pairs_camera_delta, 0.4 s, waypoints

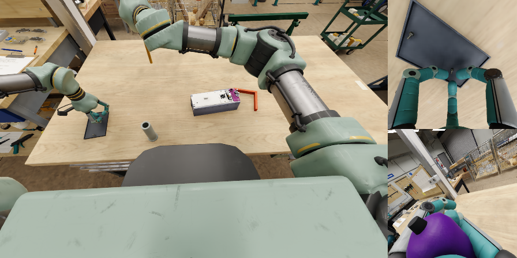R -217 -405 410, -55 -72 42, 39 23 89, 9, tips 0 0 138, -14 -8 56, 18 -12 84. L -467 -61 650, 0 49 87, -97 -23 12, 17, tips 0 16 133, 14 -9 133, -15 -8 133. Base. Camera 554, 0 -49 -87

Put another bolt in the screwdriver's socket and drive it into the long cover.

R: position x=+0 y=+0 z=+0 rotation rx=-0.3 ry=+0.2 rz=-0.1 grip=-9 thumb thumb_x=+0 thumb_y=+1 thumb_z=+0 index index_x=+25 index_y=+20 index_z=-37 middle middle_x=-41 middle_y=+14 middle_z=-63 | L: position x=+1 y=+2 z=+5 rotation rx=-0.1 ry=+4.2 rz=+7.2 grip=+1 thumb thumb_x=+0 thumb_y=-1 thumb_z=+0 index index_x=+0 index_y=+0 index_z=+0 middle middle_x=+0 middle_y=+0 middle_z=+0 | base forward=+0 left=+0 turn_left=+0.0
